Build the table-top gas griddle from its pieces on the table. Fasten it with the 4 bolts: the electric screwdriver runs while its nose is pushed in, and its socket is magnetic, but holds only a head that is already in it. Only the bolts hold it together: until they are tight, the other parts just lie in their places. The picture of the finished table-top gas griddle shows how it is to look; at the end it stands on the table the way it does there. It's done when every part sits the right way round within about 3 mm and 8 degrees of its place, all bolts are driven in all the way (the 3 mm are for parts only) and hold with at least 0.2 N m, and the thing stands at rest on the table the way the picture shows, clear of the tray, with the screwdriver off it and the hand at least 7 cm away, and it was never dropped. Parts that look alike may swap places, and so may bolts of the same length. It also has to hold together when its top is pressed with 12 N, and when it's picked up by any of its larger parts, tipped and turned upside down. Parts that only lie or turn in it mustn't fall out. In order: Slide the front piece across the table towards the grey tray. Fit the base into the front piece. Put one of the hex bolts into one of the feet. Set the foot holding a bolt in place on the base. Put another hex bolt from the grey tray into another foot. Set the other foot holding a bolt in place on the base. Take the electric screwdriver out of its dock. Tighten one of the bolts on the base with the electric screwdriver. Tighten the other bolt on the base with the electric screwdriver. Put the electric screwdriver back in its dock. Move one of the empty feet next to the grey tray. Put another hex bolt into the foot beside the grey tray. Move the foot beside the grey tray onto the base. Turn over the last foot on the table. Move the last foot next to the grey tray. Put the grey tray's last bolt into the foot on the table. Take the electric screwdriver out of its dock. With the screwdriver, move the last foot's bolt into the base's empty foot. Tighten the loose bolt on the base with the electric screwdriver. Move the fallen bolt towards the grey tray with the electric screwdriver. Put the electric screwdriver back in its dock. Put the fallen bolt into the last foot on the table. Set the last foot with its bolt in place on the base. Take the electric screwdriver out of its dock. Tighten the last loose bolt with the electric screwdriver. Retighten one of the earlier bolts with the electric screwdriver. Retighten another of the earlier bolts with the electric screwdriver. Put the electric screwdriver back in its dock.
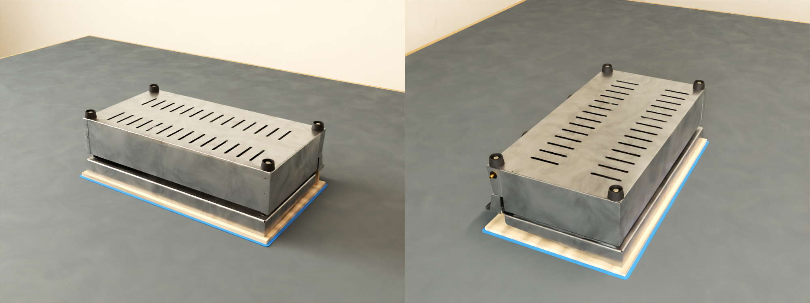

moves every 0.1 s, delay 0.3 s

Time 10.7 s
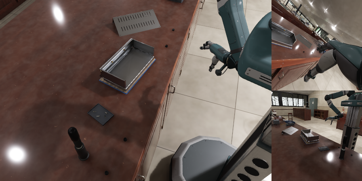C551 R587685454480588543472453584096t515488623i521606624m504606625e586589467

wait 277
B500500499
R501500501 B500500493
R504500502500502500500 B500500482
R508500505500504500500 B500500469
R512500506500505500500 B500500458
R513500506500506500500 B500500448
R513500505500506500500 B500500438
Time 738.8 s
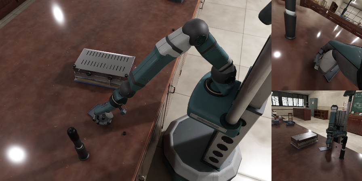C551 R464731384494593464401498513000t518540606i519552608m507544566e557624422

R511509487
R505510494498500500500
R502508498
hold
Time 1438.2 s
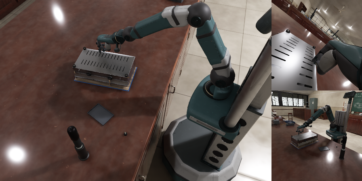C551 R449708496464593507417465543000t521544580i518546624m507544575e564627454

Ri500501500
R499520500
Ri499503501
R499520500
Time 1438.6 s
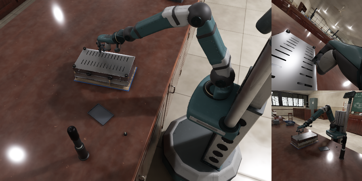C551 R449708496464593507417464543000t521544580i518545624m507544575e564626454

hold
hold
hold
hold
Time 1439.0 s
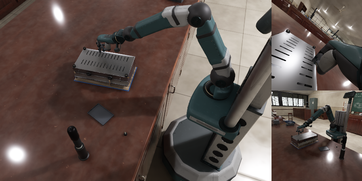C551 R449708496464593507417465543000t521544580i517547624m507543575e564626454

hold
hold
hold
Ri500501500
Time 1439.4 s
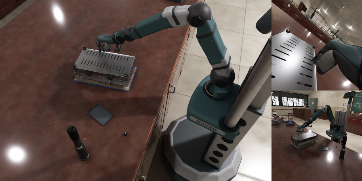C551 R449708496464593507417465543000t521544580i517548624m507543575e564626454

hold
hold
Ri500499500
Ri500498500
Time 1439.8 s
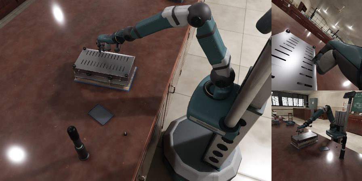C551 R449708496464593507417465543000t521544580i517548625m507543575e564626454

Ri500499500
hold
hold
R498519500
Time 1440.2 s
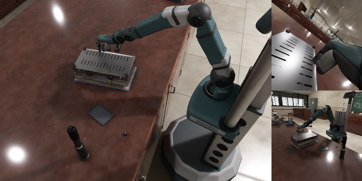C551 R449708496464593508417464543000t521544580i517547624m507543574e564626454

hold
hold
hold
hold
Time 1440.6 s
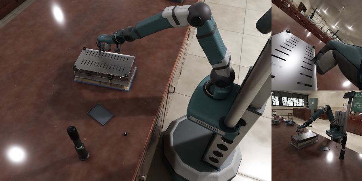C551 R449708496464593507417464543000t521544580i517548624m507544575e564626454

hold
hold
hold
hold
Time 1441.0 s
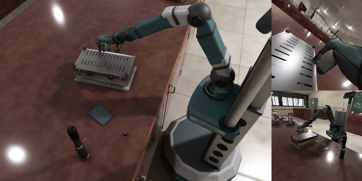C551 R449708496464593507417464543000t521544580i517548624m507544575e564626454

hold
Ri500501500
hold
hold
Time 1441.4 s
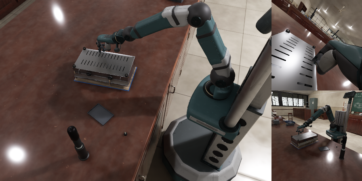C551 R449708496464593507417465543000t521544580i517548624m507544575e564626454

hold
Ri500501500
Ri500502501
R498502501500500500500i500501500
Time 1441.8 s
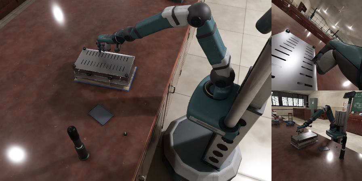C551 R450708496464593507417465543000t521544580i517547624m507544575e564626454

Ri499502501
hold
hold
Ri500501500
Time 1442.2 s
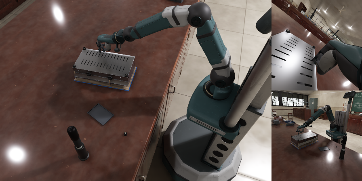C551 R449708496464593508417464543000t521544580i518547624m507544575e565626454

Ri500499500
Ri500501500
Ri500501501
Ri500501500
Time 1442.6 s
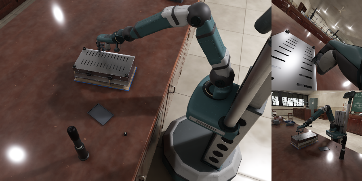C551 R449708496464593508417464543000t521544580i517548624m507544575e564626454

Ri499502501
Ri500499500
Ri500502501
Ri500499500
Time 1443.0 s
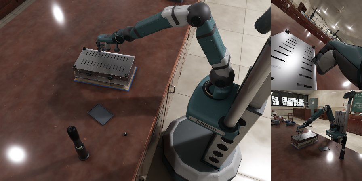C551 R449708496464593508417464543000t521544580i517549625m507544575e564626454

hold
hold
Ri500498499
hold
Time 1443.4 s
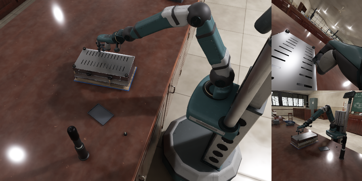C551 R449708496464593508417464543000t521544580i517549625m507544575e564626454

hold
Ri500501500
hold
Ri500502501
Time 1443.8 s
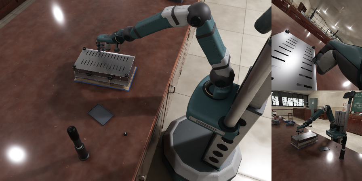C551 R449708496464593508417464543000t521544580i517549625m507544575e564626454

Ri499502501
Ri500501500
Ri500496499
hold
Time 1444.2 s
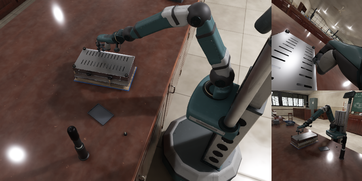C551 R449708496464593508417464543000t521544580i517550625m507543575e564626454

Ri500499500
Ri501496498
Ri501495498
hold
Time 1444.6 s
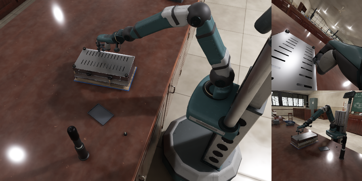C551 R449708496464593508417464543000t521544580i517550625m507543575e564626454

Ri500499500
Ri500499500
Ri500497499
Ri501495498
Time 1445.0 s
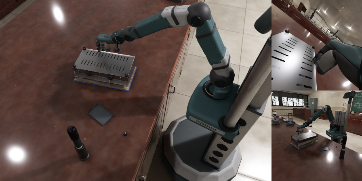C551 R449708496464593508417464543000t521544580i517549625m507544575e564626454

hold
hold
Ri501495498
Ri500496499
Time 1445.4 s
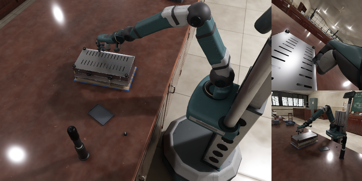C551 R449708496464593508417464543000t521544580i517547624m507544575e564626454

hold
Ri500497499
Ri500500499
Ri500501500
